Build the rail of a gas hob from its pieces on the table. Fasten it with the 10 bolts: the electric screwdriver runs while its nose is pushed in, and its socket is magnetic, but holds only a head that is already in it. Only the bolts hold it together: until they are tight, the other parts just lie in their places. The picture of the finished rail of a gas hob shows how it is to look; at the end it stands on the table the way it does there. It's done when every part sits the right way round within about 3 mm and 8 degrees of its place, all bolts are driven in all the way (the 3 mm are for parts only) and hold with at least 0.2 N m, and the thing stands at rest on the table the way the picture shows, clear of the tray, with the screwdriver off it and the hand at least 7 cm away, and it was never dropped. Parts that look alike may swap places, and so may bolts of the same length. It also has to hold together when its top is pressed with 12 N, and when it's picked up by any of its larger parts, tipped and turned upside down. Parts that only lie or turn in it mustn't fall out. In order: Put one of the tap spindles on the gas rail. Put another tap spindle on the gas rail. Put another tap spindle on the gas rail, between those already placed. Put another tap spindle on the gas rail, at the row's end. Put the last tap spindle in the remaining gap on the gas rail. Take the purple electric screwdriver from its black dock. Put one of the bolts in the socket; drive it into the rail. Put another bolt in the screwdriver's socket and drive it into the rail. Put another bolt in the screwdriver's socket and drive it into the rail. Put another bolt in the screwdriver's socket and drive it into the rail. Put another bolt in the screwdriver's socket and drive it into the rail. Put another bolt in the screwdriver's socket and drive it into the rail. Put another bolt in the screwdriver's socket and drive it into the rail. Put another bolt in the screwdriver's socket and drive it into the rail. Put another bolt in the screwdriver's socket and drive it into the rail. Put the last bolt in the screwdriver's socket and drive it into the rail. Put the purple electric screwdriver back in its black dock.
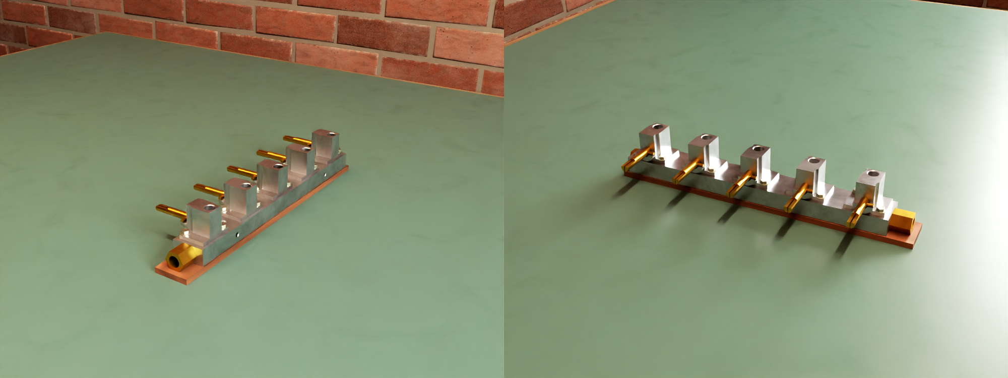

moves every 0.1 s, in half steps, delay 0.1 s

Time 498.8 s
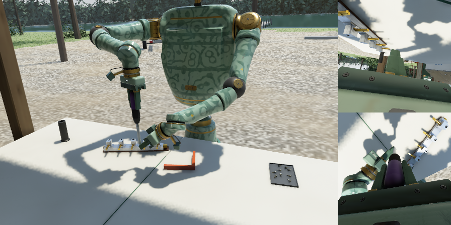C521 R459585497502600497435503576032e417517556 L461629495430563533457500410000e561570508

hold
hold
hold
hold
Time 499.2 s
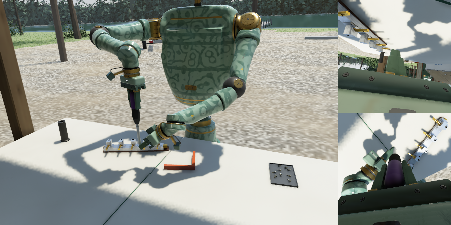C521 R459585497502600497435503576032e417517556 L461629495430563533457500410000e561570508

hold
hold
hold
hold
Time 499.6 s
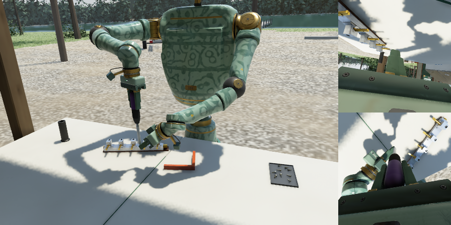C521 R459585497502600497435503576031e417517556 L461629495430563533457500410000e560570508

hold
hold
hold
hold
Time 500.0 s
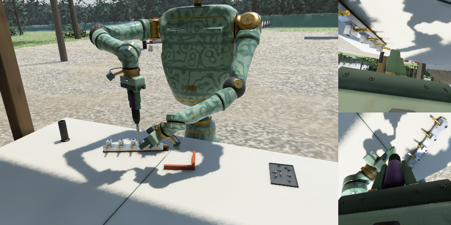C521 R458585497502600497435503576032e417517556 L461629495430563533457500410000e561570508

hold
hold
hold
hold
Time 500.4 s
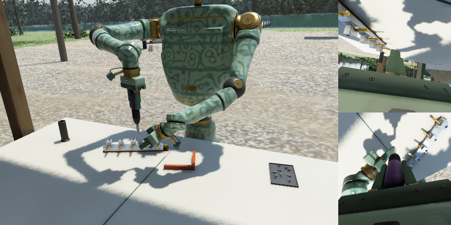C521 R459585497502600497435503576032e417517556 L461629495430563533457500410000e561570508

hold
hold
hold
hold
